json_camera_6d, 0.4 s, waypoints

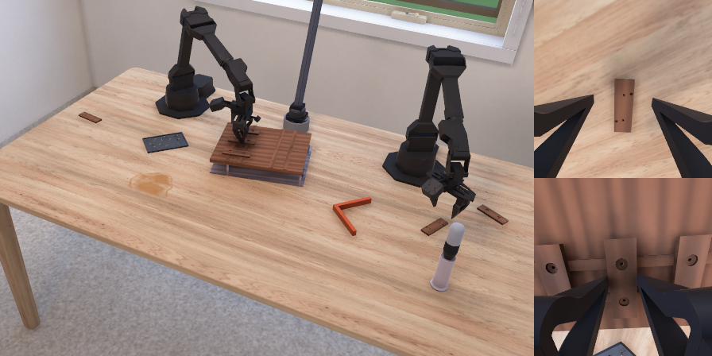R -85 -136 1891, -4 81 59, -19 57 -80, 29. L 532 96 1653, -2 80 60, 59 50 -63, 66. Camera 1085, 4 -81 -59
{"right": {"position": [-0.085, -0.136, 1.891], "rotation": [0.981, 0.146, -0.126, -0.188, 0.574, -0.797], "gripper": 0.029}, "left": {"position": [0.532, 0.096, 1.653], "rotation": [0.805, -0.345, 0.483, 0.593, 0.495, -0.635], "gripper": 0.066}}

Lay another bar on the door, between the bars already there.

{"right": {"position": [-0.086, -0.135, 1.894], "rotation": [0.981, 0.146, -0.126, -0.188, 0.574, -0.797], "gripper": 0.019}, "left": {"position": [0.532, 0.096, 1.653], "rotation": [0.805, -0.346, 0.482, 0.593, 0.496, -0.634], "gripper": 0.066}}
